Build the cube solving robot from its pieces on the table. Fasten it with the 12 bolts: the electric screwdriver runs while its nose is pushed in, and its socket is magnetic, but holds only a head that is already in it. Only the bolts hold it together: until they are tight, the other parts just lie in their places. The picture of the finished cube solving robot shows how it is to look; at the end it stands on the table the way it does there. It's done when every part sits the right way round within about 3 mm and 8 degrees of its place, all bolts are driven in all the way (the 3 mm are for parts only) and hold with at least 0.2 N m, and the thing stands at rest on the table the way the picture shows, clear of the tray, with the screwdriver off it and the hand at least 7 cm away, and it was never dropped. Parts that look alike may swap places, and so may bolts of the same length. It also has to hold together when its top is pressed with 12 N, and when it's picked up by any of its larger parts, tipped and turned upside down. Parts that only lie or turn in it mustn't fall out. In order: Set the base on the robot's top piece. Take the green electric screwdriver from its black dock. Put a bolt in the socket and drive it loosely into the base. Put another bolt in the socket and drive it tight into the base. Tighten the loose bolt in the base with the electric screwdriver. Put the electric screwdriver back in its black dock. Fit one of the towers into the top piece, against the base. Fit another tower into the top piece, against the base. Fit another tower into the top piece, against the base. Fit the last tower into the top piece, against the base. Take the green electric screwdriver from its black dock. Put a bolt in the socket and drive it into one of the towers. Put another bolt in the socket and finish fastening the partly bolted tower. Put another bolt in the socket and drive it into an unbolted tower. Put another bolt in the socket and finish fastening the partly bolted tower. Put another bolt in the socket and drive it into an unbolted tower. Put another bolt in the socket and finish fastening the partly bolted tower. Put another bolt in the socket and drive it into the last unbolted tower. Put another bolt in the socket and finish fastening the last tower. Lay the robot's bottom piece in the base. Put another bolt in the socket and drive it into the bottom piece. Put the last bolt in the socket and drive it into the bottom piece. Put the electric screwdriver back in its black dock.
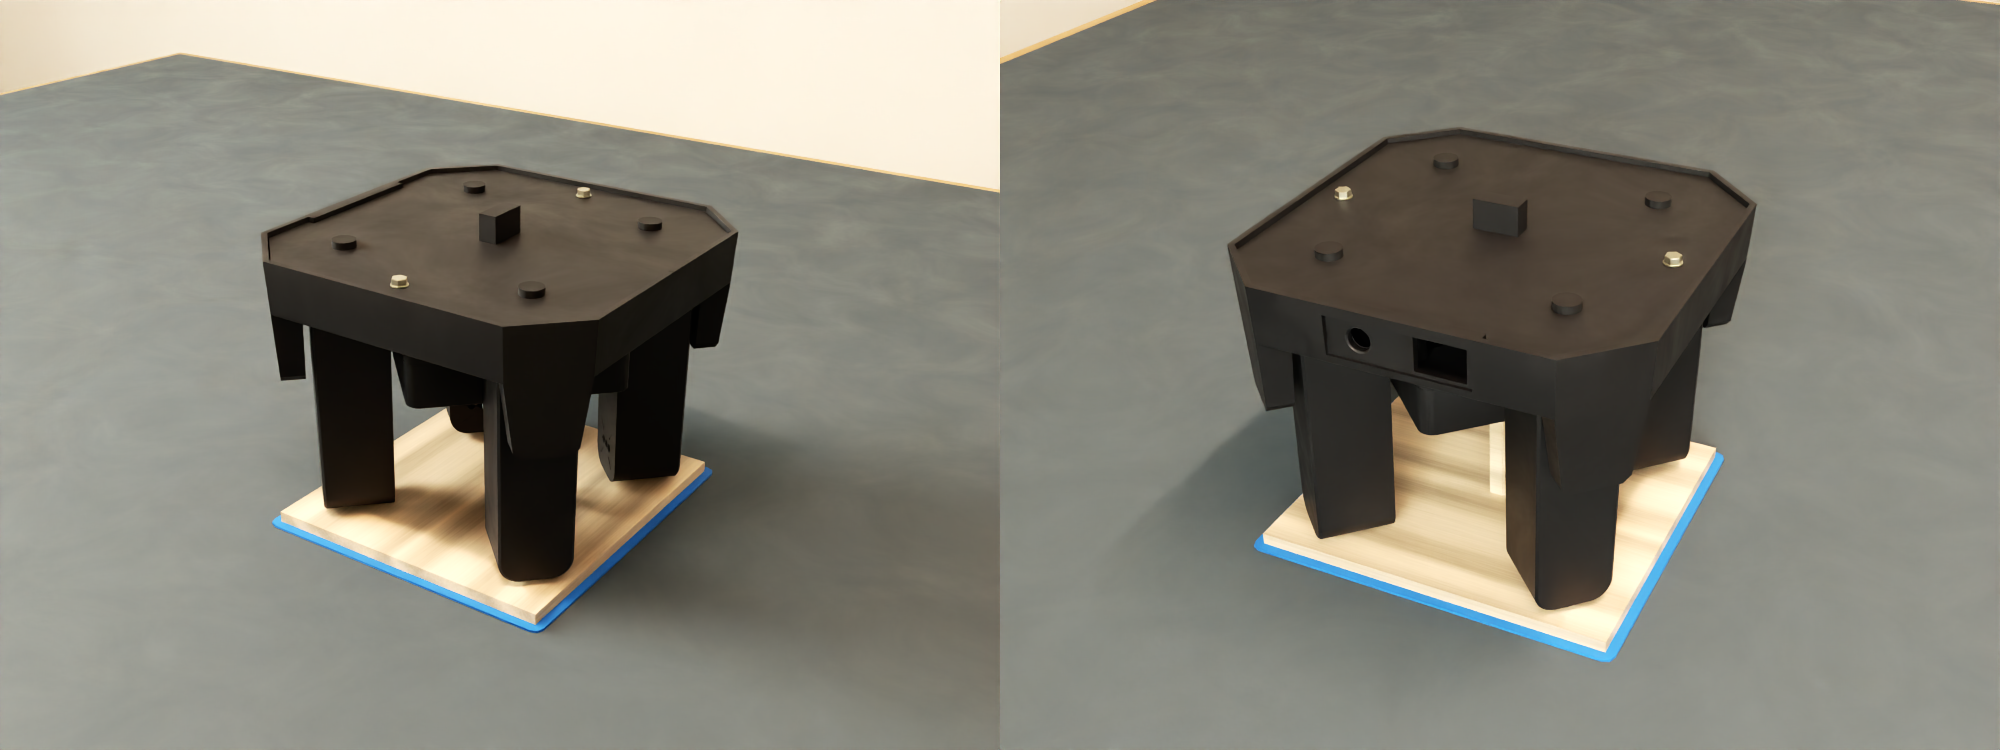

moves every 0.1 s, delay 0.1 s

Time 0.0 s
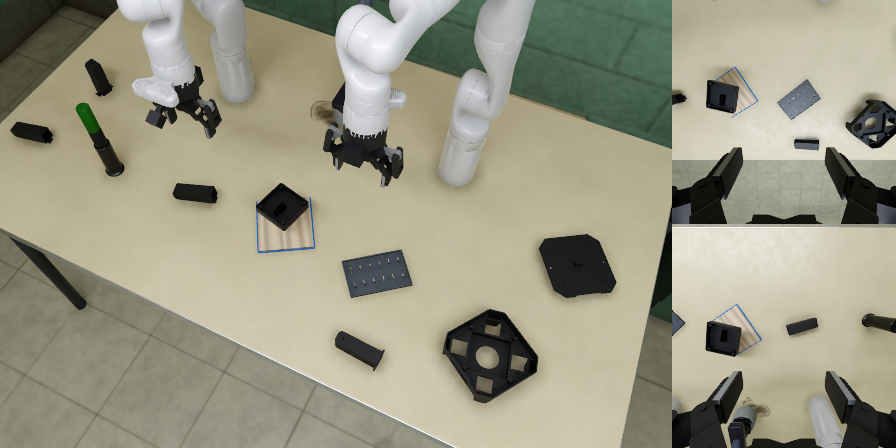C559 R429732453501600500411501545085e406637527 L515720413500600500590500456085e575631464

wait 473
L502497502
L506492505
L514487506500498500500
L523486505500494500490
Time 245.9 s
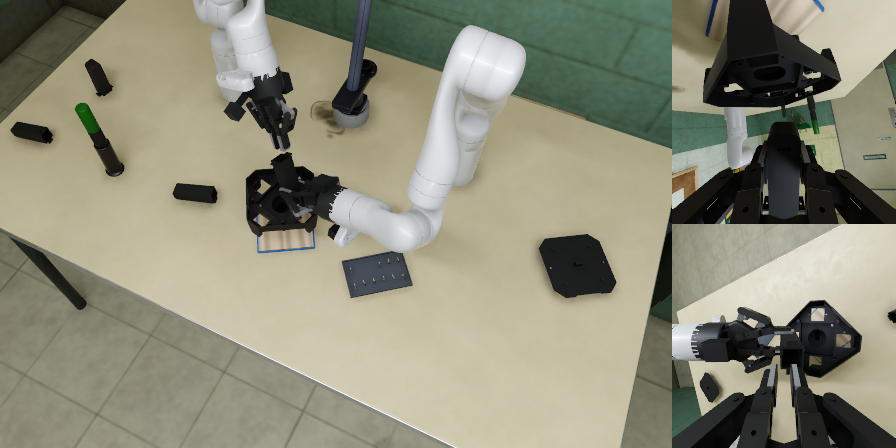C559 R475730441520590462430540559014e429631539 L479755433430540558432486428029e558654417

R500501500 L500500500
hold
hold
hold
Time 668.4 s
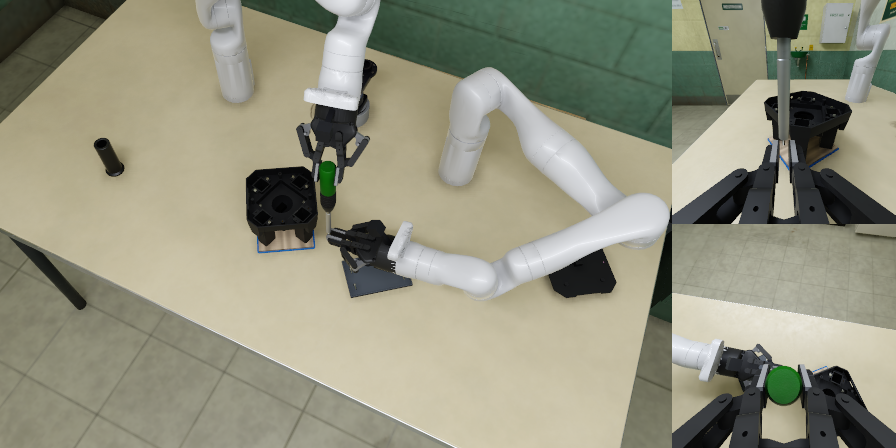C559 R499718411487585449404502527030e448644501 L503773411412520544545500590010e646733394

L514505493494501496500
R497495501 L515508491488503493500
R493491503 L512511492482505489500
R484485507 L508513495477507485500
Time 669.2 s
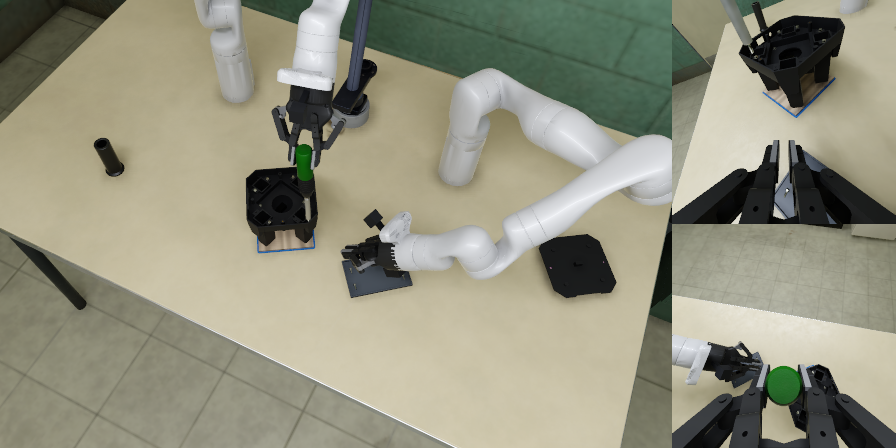C559 R484711418487585448403501526030e437637514 L511783406437570533565526571010e627687396

R455499521 L503514499477515479500
R457505520501499500500 L502513499478516479500
R460511518 L502512498480516479503
R466517515 L502511498483515479503
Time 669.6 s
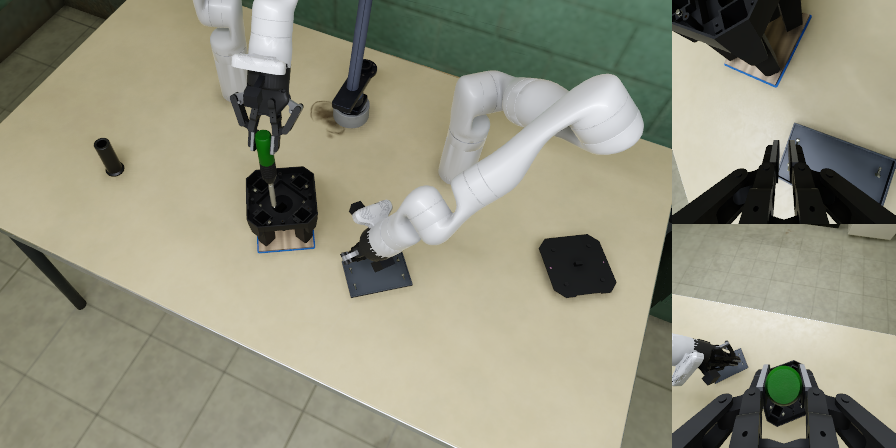C559 R465713427488585449403501525030e430632531 L512788405467593517587522545010e596663403

R475518512 L502512498485515480503
R485517507 L501514499487513482495
R491514503 L501516499490510485500
R497510501 L501516499494507490500
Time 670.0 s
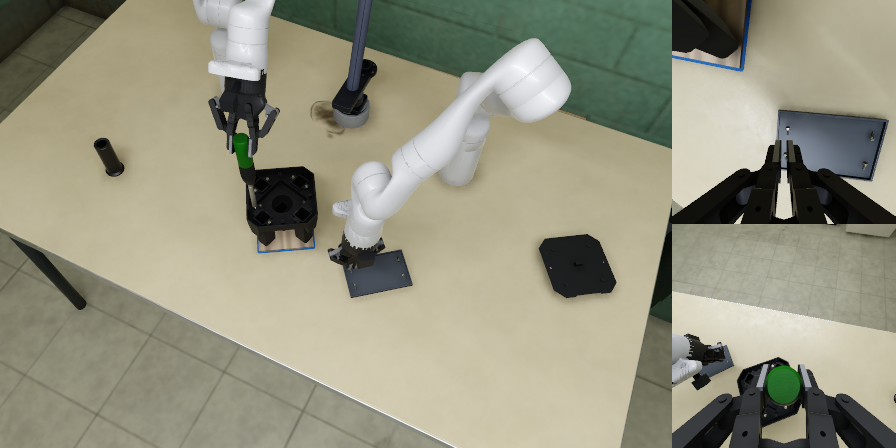C559 R457722430488585449403501525030e430631537 L512795404496600502597504523006e570657410

R500505500 L501515500497504494500
L501511501
R501501500 L500507501
L501504501
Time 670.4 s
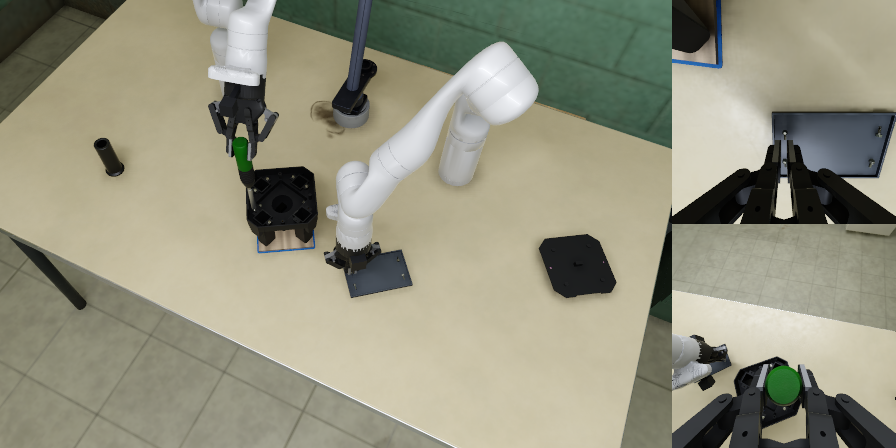C559 R457723430488585449403501525030e430631536 L512799404499600500598501521006e563659409

L500502501
hold
hold
hold
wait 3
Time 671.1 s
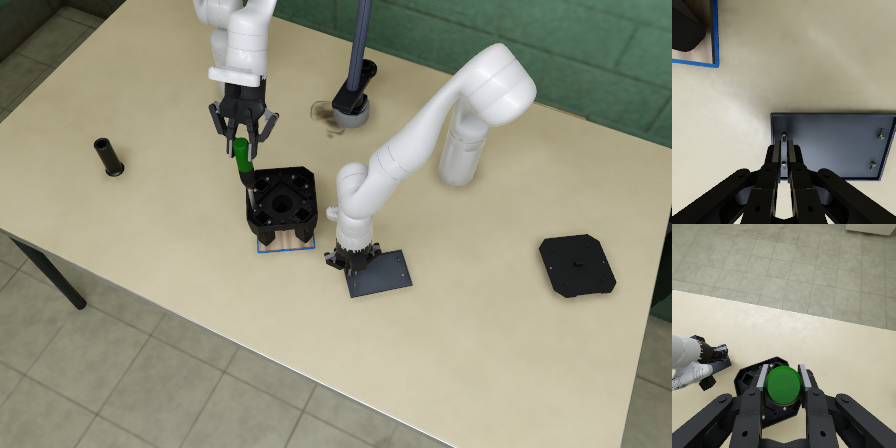C559 R457723430488585449403501525030e430632536 L512799405499600501598500521006e563659409

hold
hold
hold
hold
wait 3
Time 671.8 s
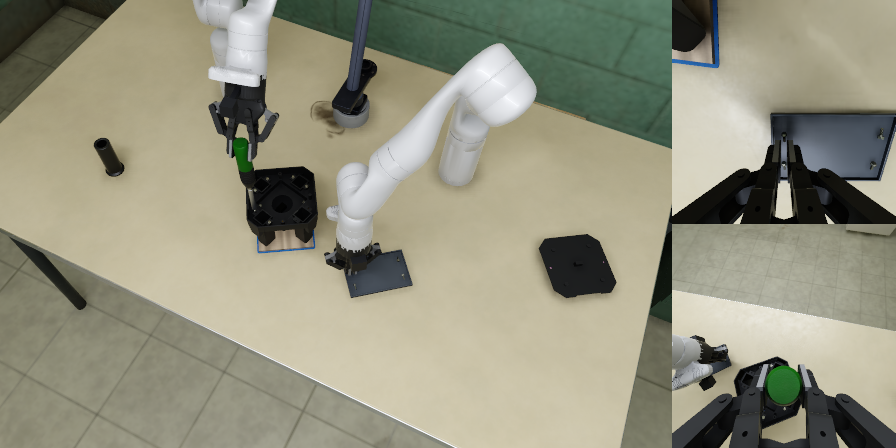C559 R457723430488585449403501525030e430632536 L512799405499600501598500521006e563659409

hold
hold
hold
hold
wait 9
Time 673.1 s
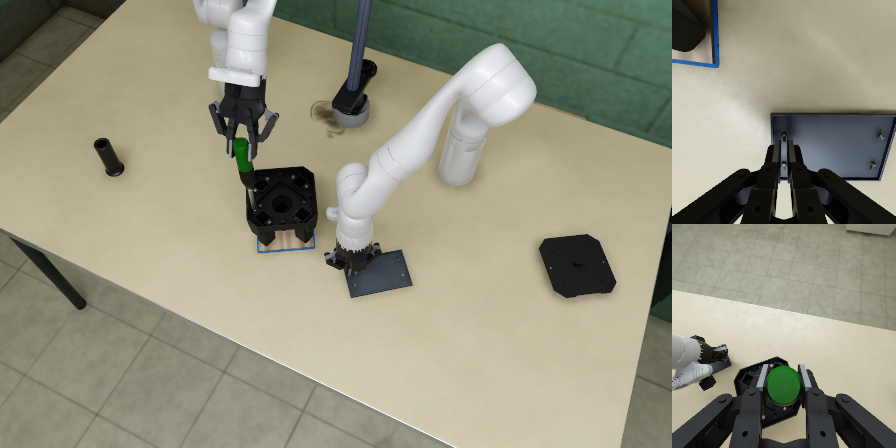C559 R457723430488585449403501525030e430632536 L512799405499600501598500521006e563659409

hold
hold
hold
hold
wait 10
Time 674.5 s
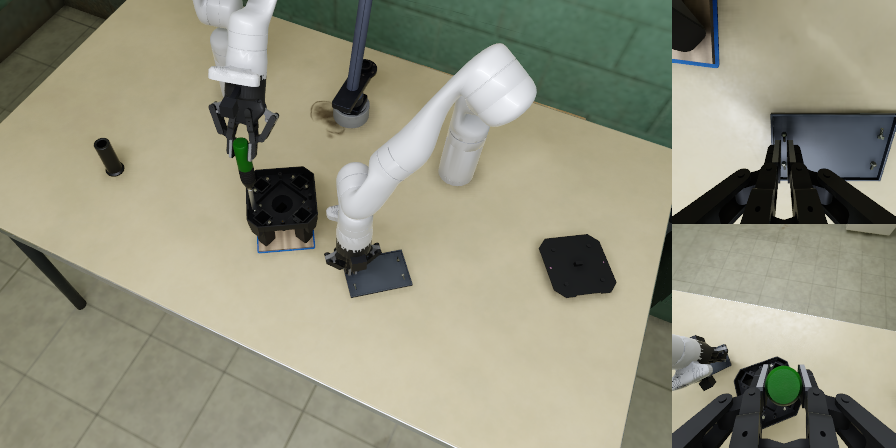C559 R457723430488585449403501525030e430632536 L512799405499600501598500521006e563659409

hold
hold
hold
hold
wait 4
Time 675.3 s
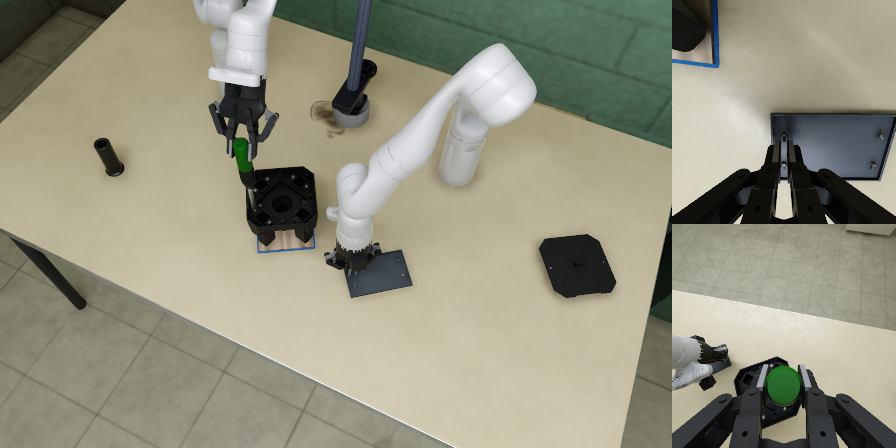C559 R457723430488585449403501525030e430632536 L512799405499600501598500521006e563659409

hold
hold
hold
hold
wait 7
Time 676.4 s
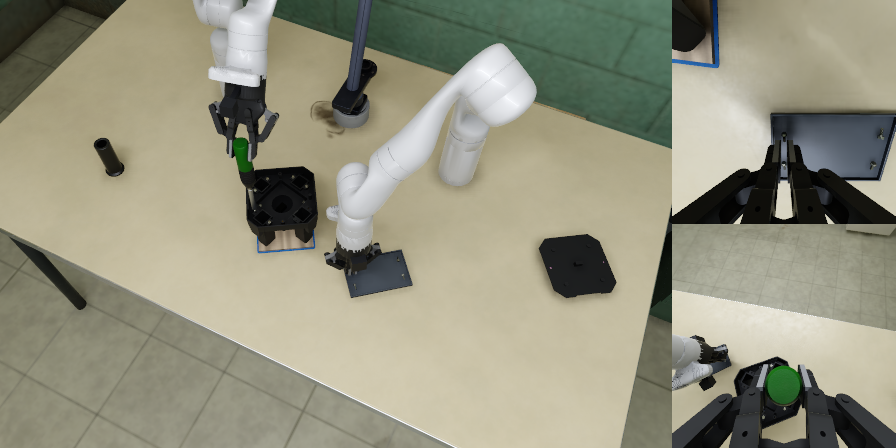C559 R457723430488585449403501525030e430632536 L512799405499600501598500521006e563659409

hold
hold
hold
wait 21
L501500500499492500500e492494509
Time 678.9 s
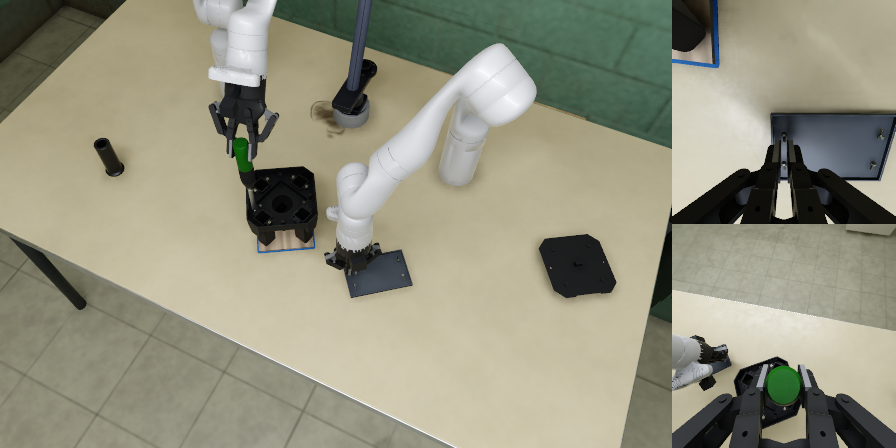C559 R457723430488585449403501525030e430632536 L512799405499600501598500521006e563659409

L503501500500477500500e482487521
R501500501 L503501500500467500500e476485528
R501501501 L503501499500471500500e480489522
R501502500 L501501499499486500500
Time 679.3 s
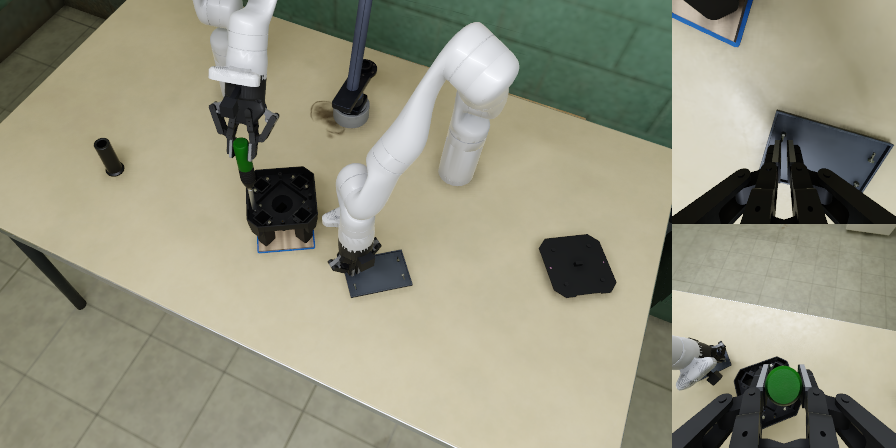C559 R458723430488585449403501525030e430632536 L514800405499600500583500556006e554654418

R501502499 L501502499
R501504500 L500501500500500500500
R501503501 L500501501
R500503501 L500501500
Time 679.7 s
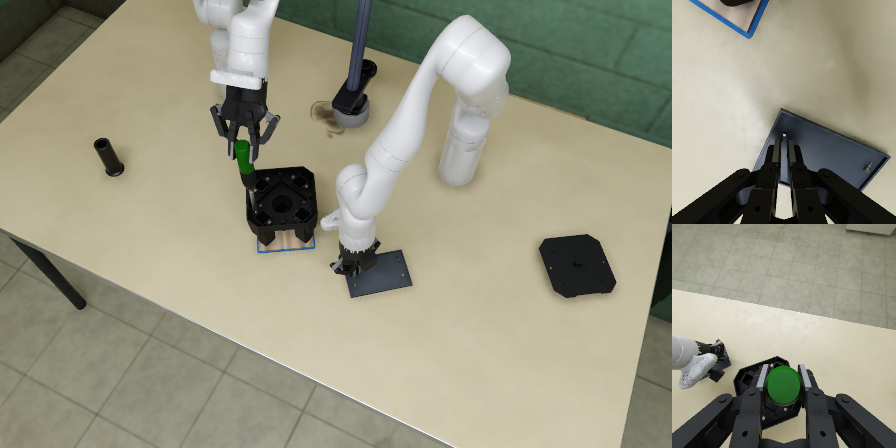C559 R458725430488585449403501525030e430632535 L514800405500600500581500559006e553654419

hold
L500501500
hold
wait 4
R501501500
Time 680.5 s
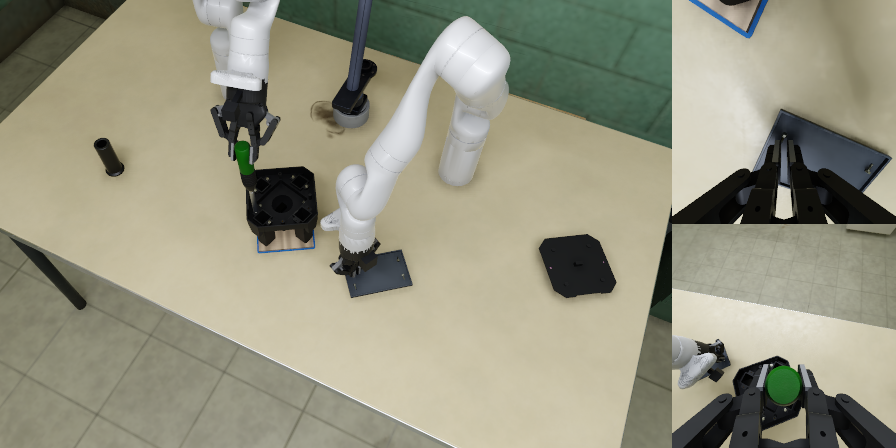C559 R458725430488585449403501525030e430632535 L514801405500600500581500559006e553654418

R501504500
R500506500
R500506500
R500508500
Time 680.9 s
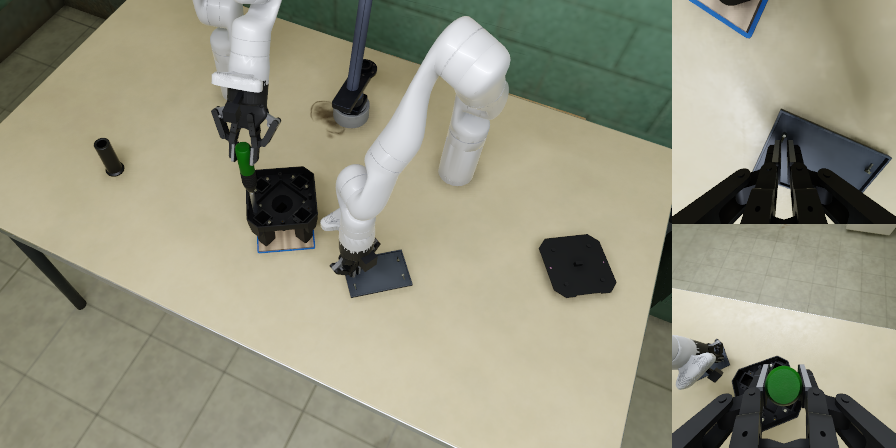C559 R458726430487585449403501525030e430632534 L514801405500600500581500559006e553654418

hold
hold
R499506500
R499507500
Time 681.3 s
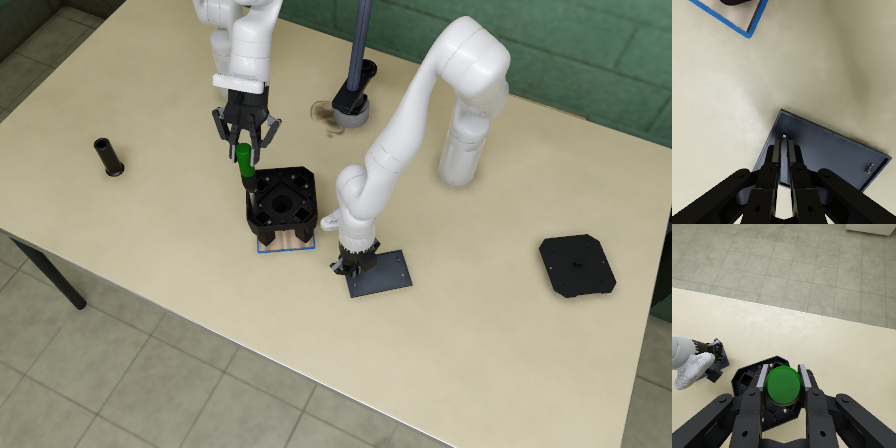C559 R458727430487585449403500525030e430632534 L514801405500600500581500559006e553654418

hold
R500507500
hold
hold
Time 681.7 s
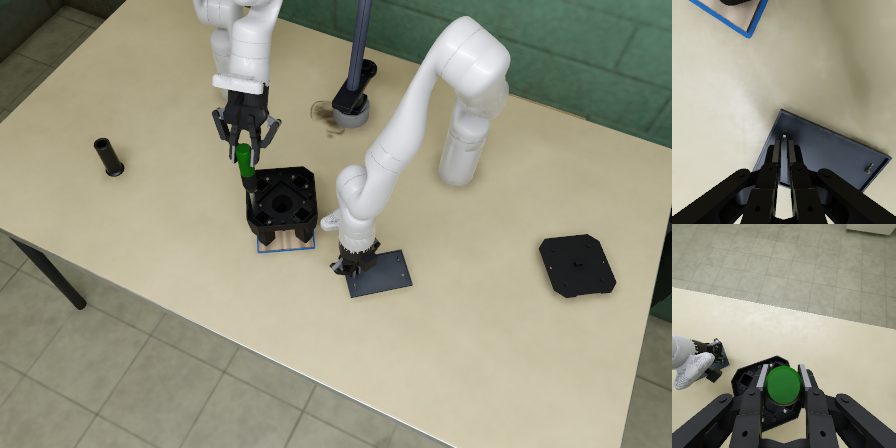C559 R458727430487585449403500525030e430632533 L514801405500600500581500559006e553654418

R499507500
hold
R499507500
hold
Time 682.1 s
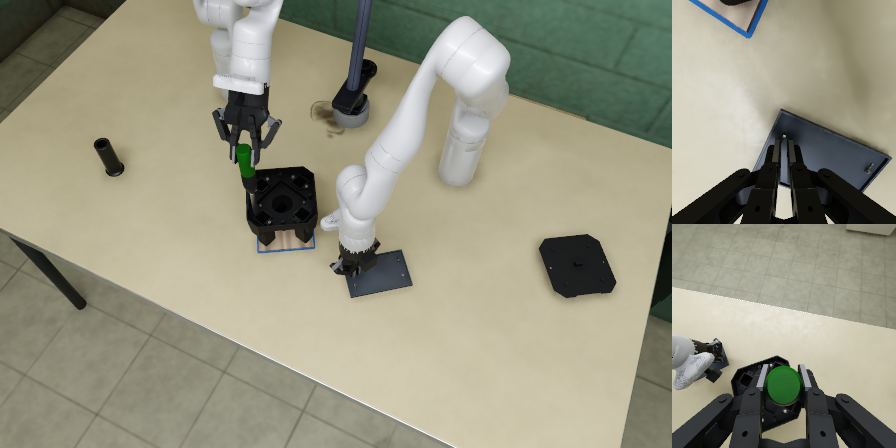C559 R458728430487585449403500525030e430632533 L514801405500600500581500559006e553654418

hold
R499507500
hold
R499508500
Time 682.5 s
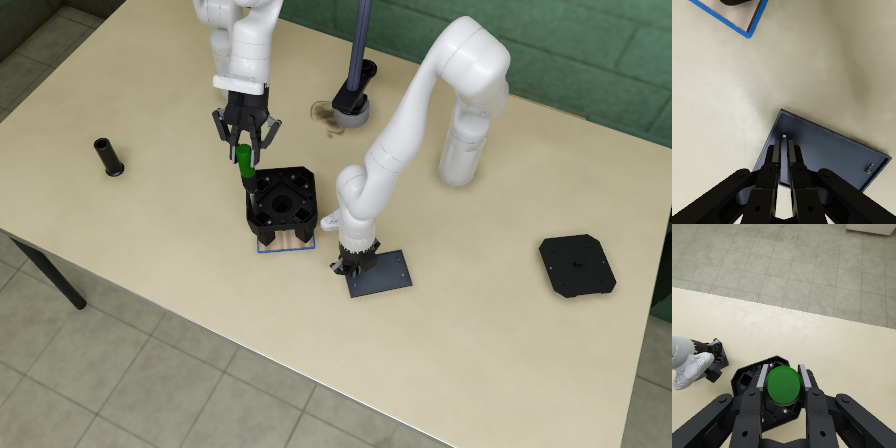C559 R458728430487585449403500525030e430632533 L514801405500600500581500559006e553654418

hold
hold
hold
hold
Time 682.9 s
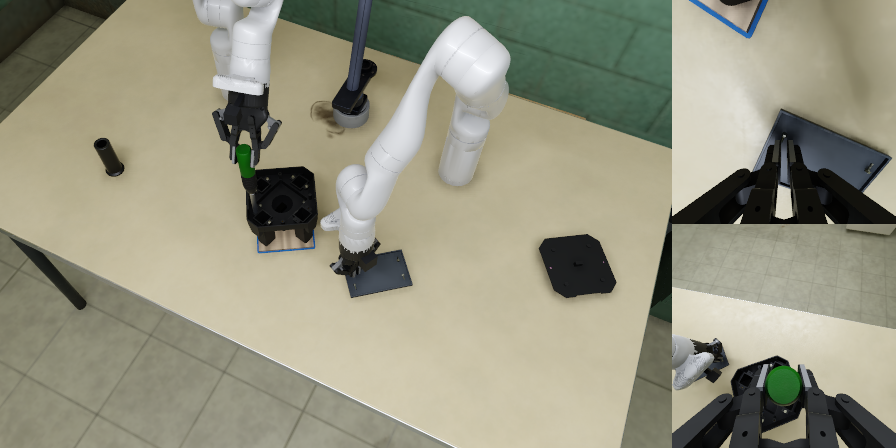C559 R458728430487585449403500525030e430632533 L514801405500600500581500559006e553654418

hold
hold
hold
hold
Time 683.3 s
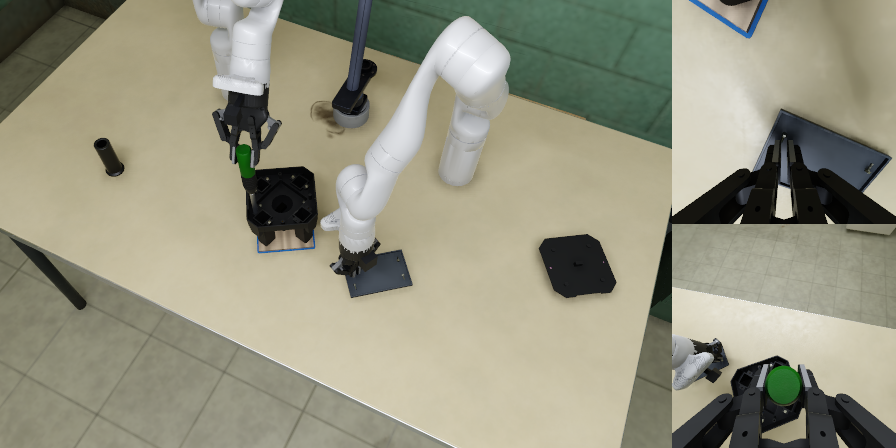C559 R458728430487585449403501525030e430632533 L514801405500600500581500559006e553654418

R500507500
hold
R500507500
R499508500
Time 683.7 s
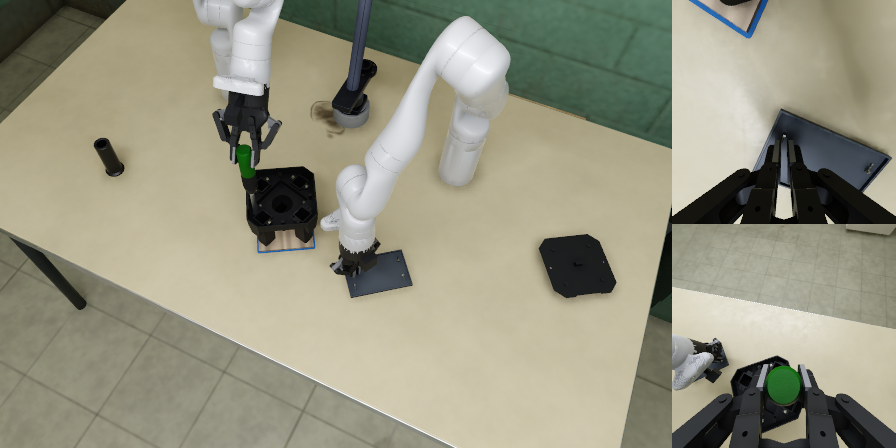C559 R458728430487585449403500525030e430632533 L514801405500600500581500559006e553654418

R499508501
hold
hold
R499507500
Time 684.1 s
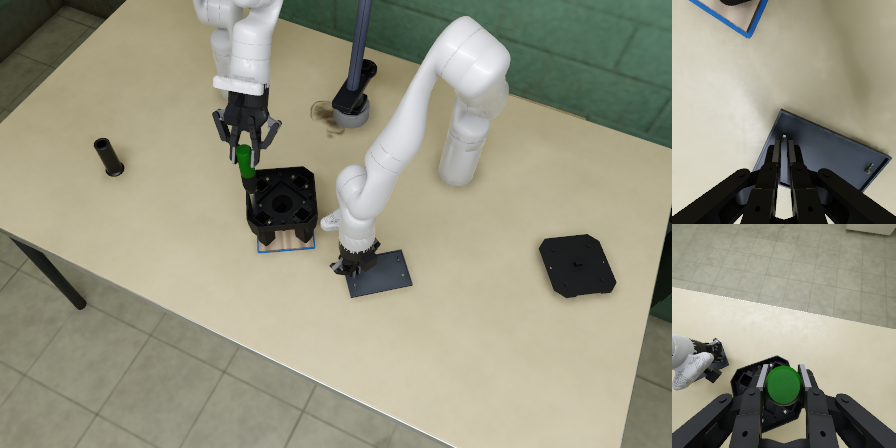C559 R458728430487585449403501525030e430632533 L514801405500600500581500559006e553654418

hold
hold
hold
R500508500
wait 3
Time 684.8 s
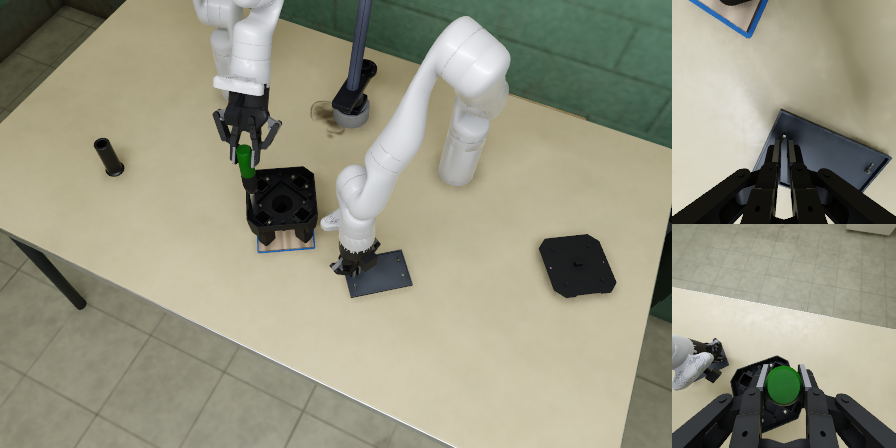C559 R458728430487585449403500525030e430632533 L514801405500600500581500559006e553654418

hold
hold
hold
hold
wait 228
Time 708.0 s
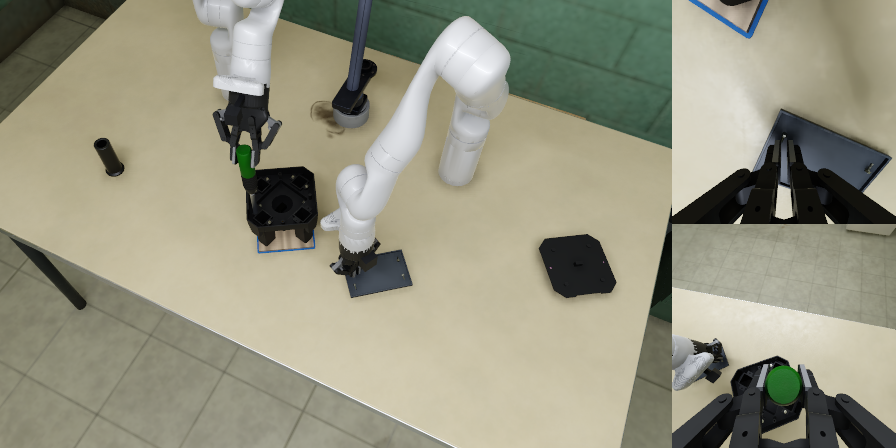C559 R458728430487585449403500525030e430632533 L514801405500600500581500559006e553654418

hold
hold
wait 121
L500500500500501500504
R499506501 L500499500499505501500
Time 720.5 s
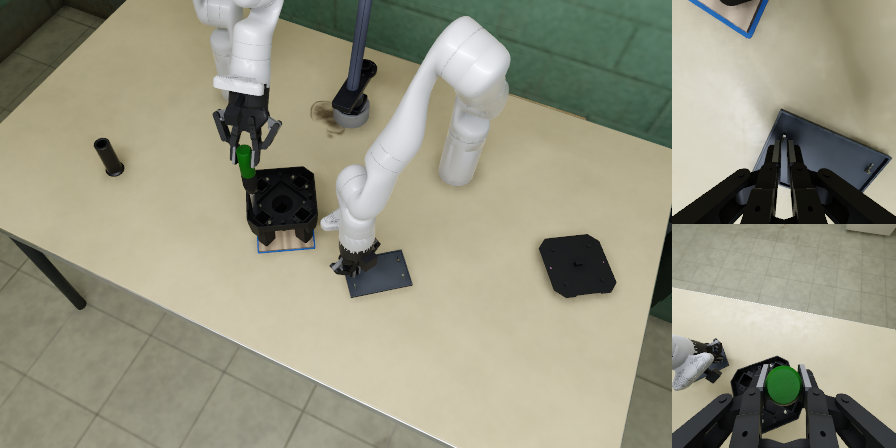C559 R458728430487585449403501525030e430632533 L514801405500600500581500558006e553654418

R499504501 L500498501499510503500
R499502501 L499498501498512504500
R500501500 L499498501498512504500
R500497500 L498499502499513504500
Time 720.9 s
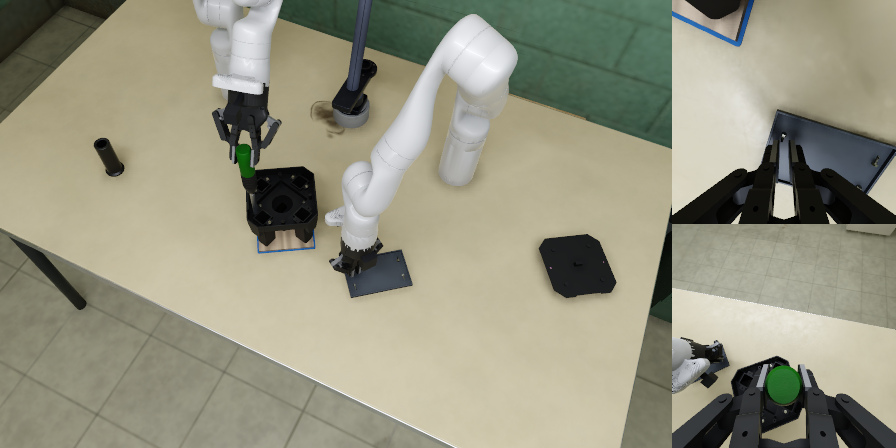C559 R458727430487585449403501525030e430632534 L513800405494600498589506544010e556653418

R500493500 L499500501499513504500
R500493501 L499500502498513504500
R501493500500500500500 L498500503498512504500
L498501501499507502500
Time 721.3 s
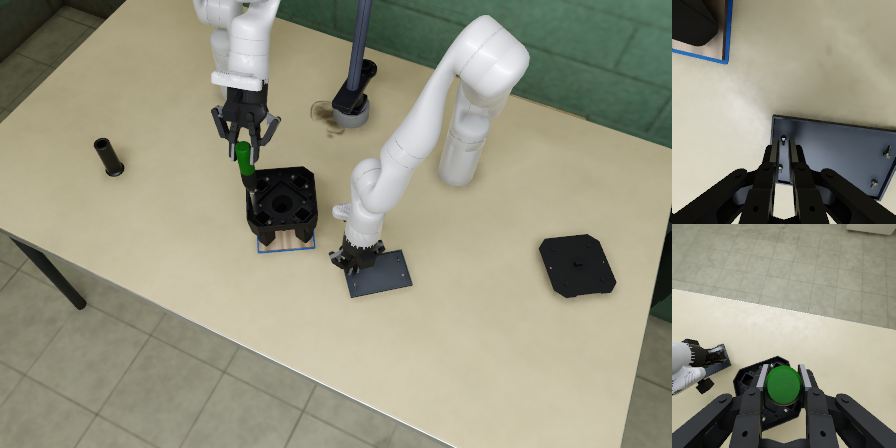C559 R458725430488585449403501525030e430632535 L513800406488599497596512526010e560653417

L500502501
L500504500500501500500
L500504500
L501504500
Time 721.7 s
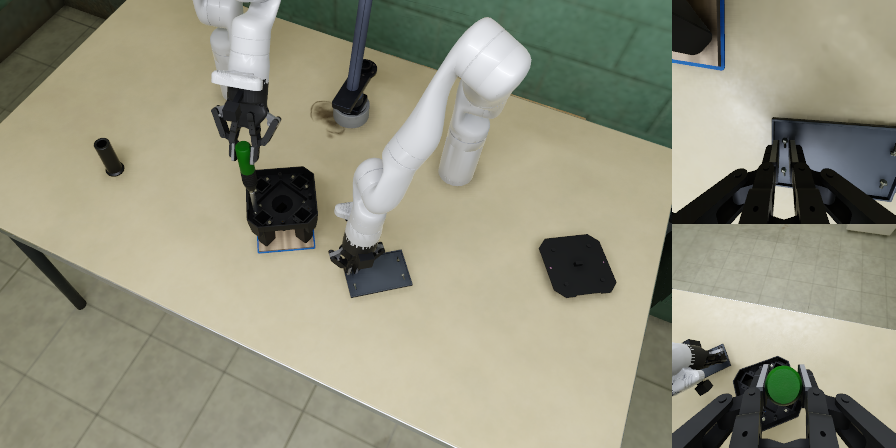C559 R458725430488585449403501525030e430632535 L513801406488599497596512523010e560654416

L500503500
hold
hold
L500501500500499500497
hold
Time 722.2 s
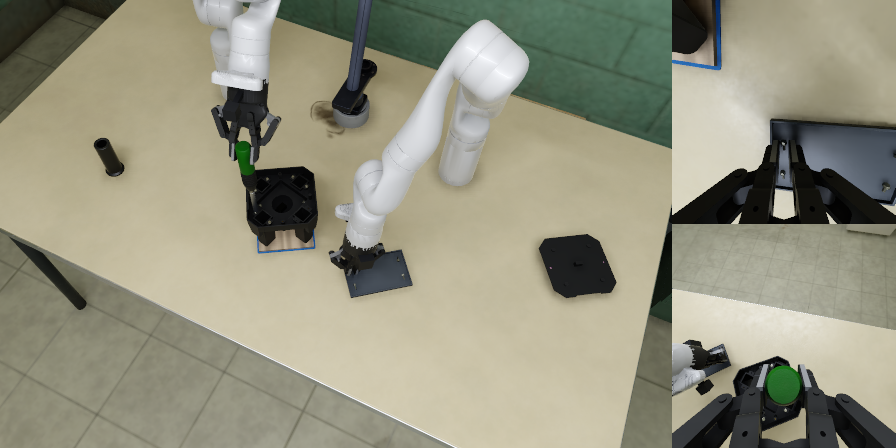C559 R458725430488585449403501525030e430632535 L513802406488599497596513524010e559654416

L500501500500500500500
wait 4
L500500500
L501499500
L502498500
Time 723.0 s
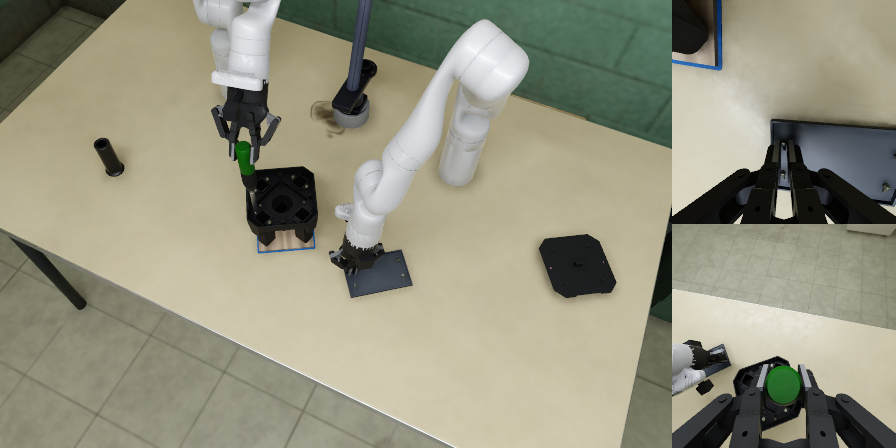C559 R458725430488585449403501525030e430632535 L513802406488599497596513524006e560654416

L505498501
L504500501
L502502501500500500504
hold
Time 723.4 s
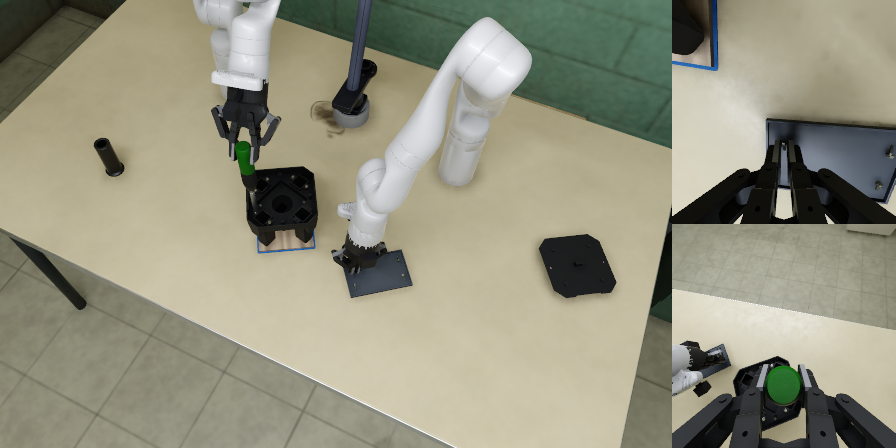C559 R458725430488585449403501525030e430632535 L514802406487599497596513524006e560653416

hold
hold
L500500499
L500500498501500497500
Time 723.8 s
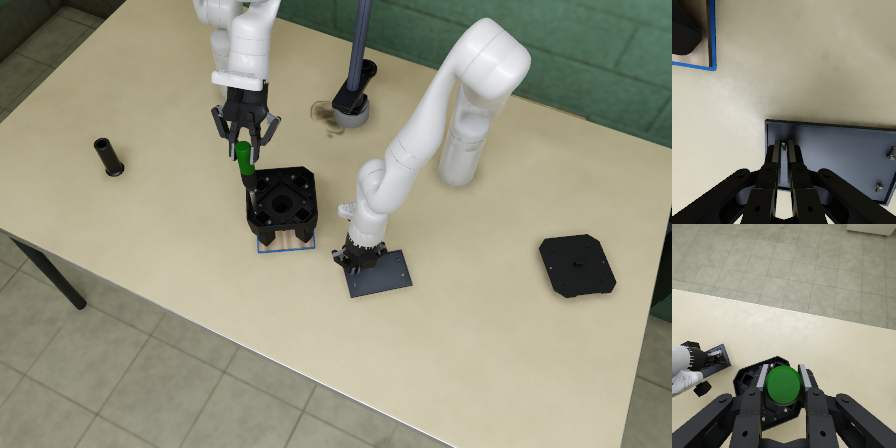C559 R458725430488585449403501525030e430632535 L514802406488599497596513524008e560653416

L500499496502500494500
L499498496502500492500
L499497496501500492500
L500499498501500495500
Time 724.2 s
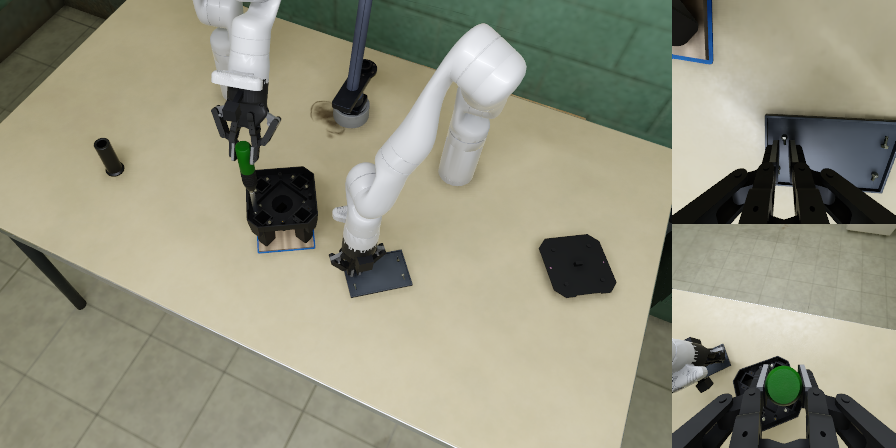C559 R458725430488585449403501525030e430632535 L514801405498600499597503524010e557655415

hold
L501500499500500499500
L499499500500500500503
L499500500500500500500
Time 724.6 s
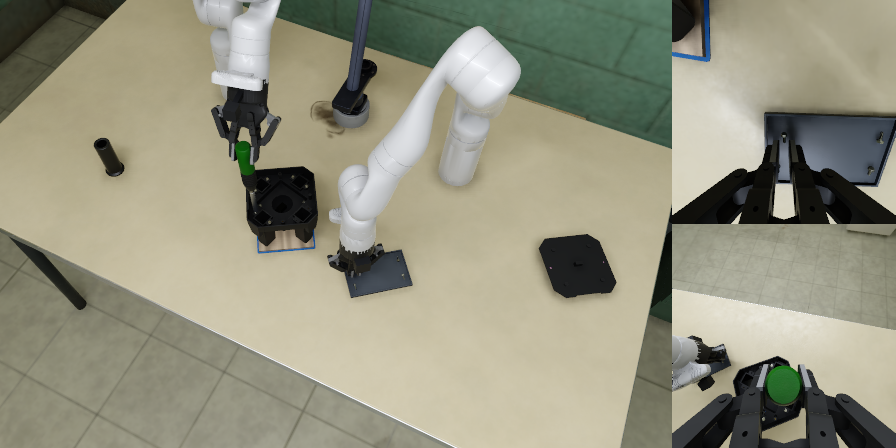C559 R458725430488585449403501525030e430632535 L514801404499600500597501524010e557656415

L500500500
L500500500500500500494
hold
hold
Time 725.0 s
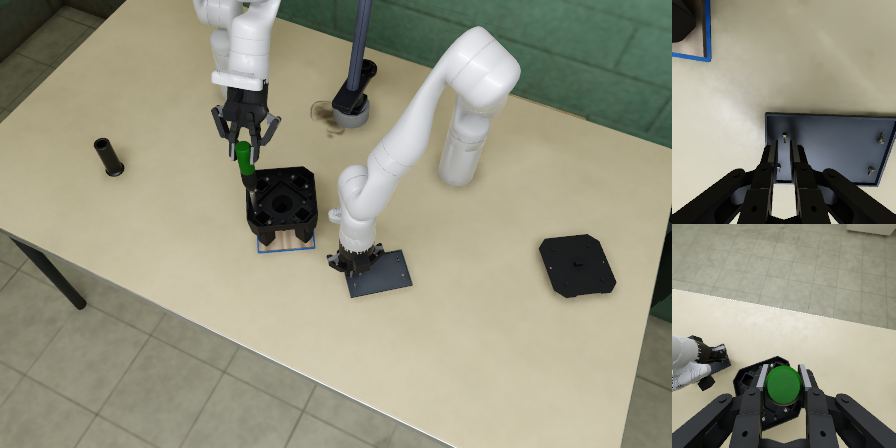C559 R458725430488585449403501525030e430632535 L514801404499600500597501524005e557656414

hold
hold
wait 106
R500498500 L501501500500499500500
R499495500 L501502500500497500500
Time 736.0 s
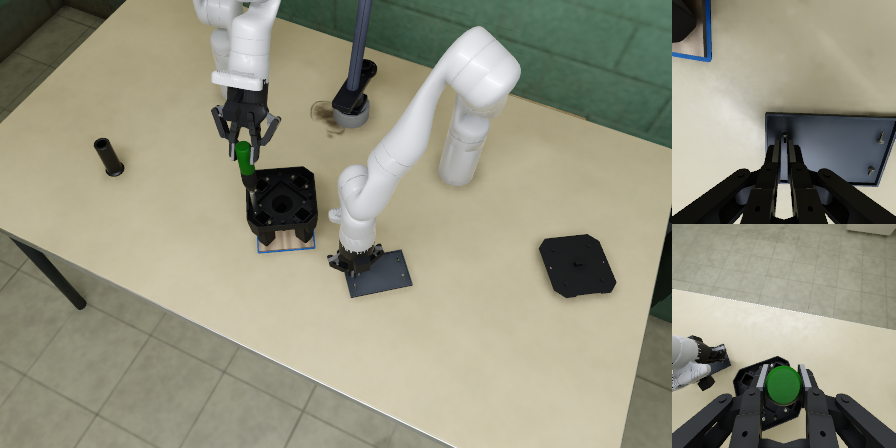C559 R458725430488585449403501525030e430632535 L514801404499600500597501525007e557656415

R499493500 L501503500500497500500
R500492500 L501504501
R501494500
hold
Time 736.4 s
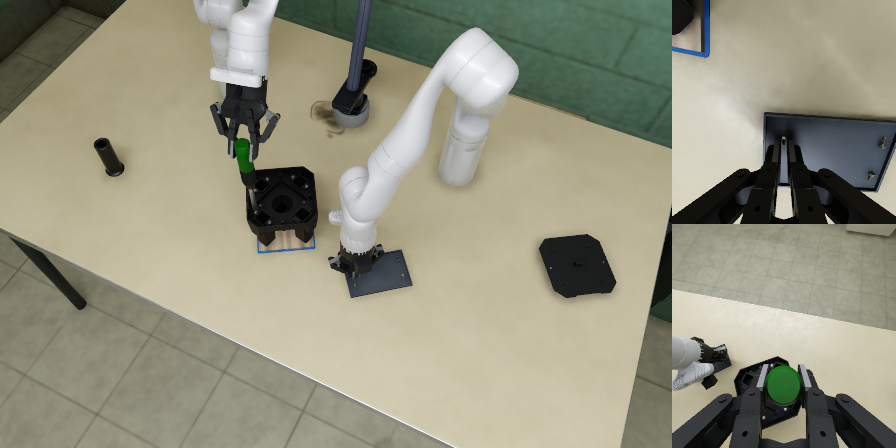C559 R458723430488585449403501525030e430632536 L515802405499600500596501527007e556656414

hold
hold
L500501499500500500493
hold
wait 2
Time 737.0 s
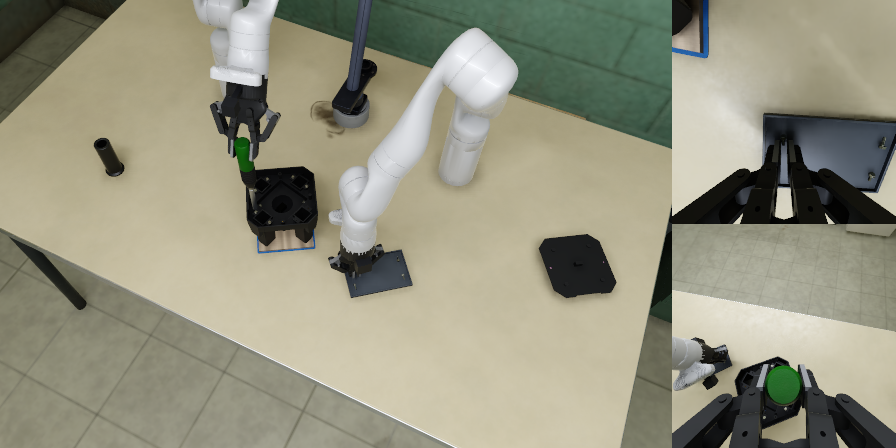C559 R458723430488585449403501525030e430632536 L515802404499600500596501527002e556656414

hold
hold
hold
hold
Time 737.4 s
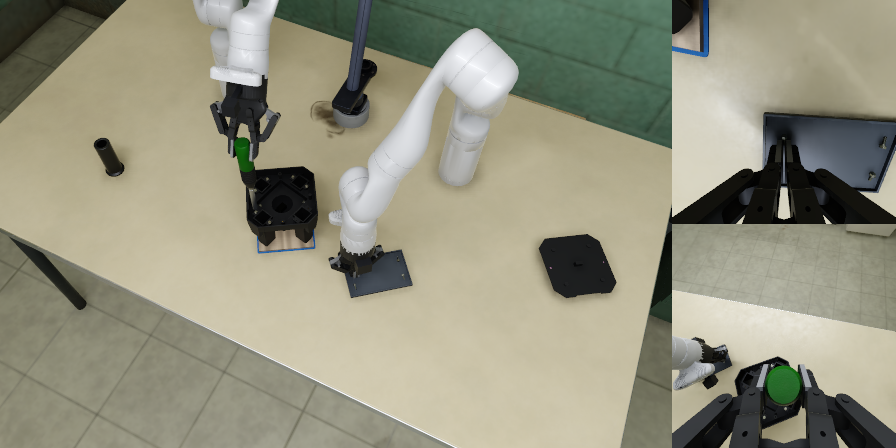C559 R458723430488585449403501525030e430632536 L515802404499600500596501527002e556656414

hold
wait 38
R501497500 L500499500
R503494499 L500497500
R509489497500499500500 L499493500
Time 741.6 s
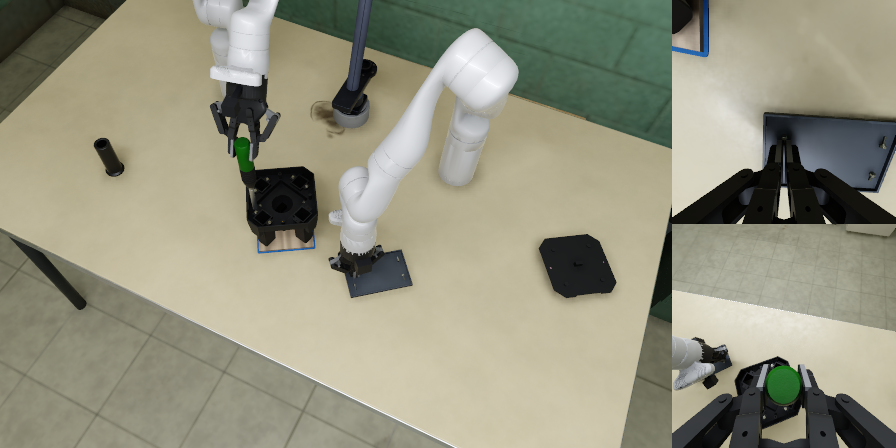C559 R459722430488585449403501525030e430632536 L515802404499600500596501527002e556656414

R517485493500498500500 L499488500501499501500
R525483488500497500500 L498484500502497504500
R533483484500495500500 L498484501504495508500
R539486482500494500500 L498485502507492511500
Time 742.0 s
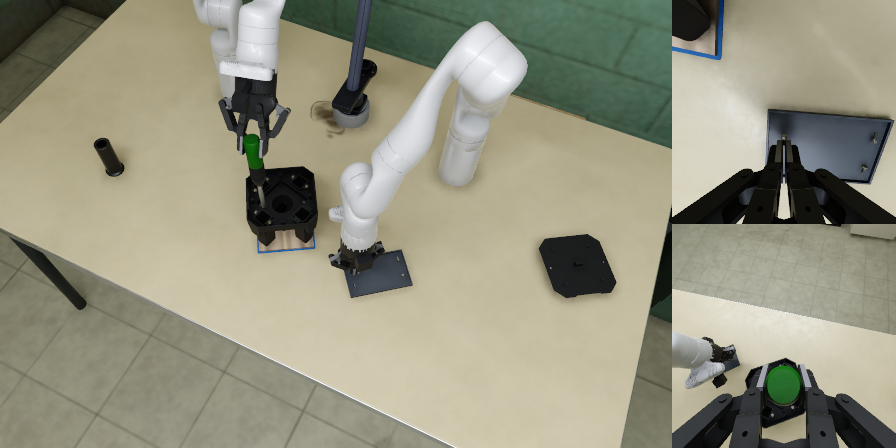C559 R467716426490585449402501522030e430633528 L514797404495600502595504530002e564653415

R542489481499494500500 L498488502510490514500
R543494480499494500500 L498490502512489517500
R542500480500495500500 L497492502514487518500
R539505482500496500500 L495491501516487519500
